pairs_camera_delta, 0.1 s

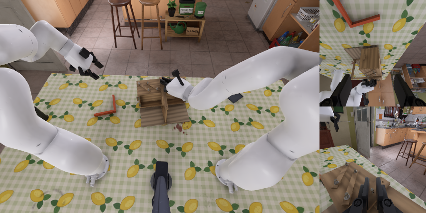R 28 -138 818, -74 -44 50, 65 -65 40, 12. L -326 -186 772, 57 47 67, 4 -83 55, 75. Camera 796, 0 -55 -83

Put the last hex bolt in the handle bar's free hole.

R: position x=+7 y=-5 z=-11 rotation rx=-1.5 ry=+0.3 rz=+0.4 | L: position x=+0 y=+0 z=+0
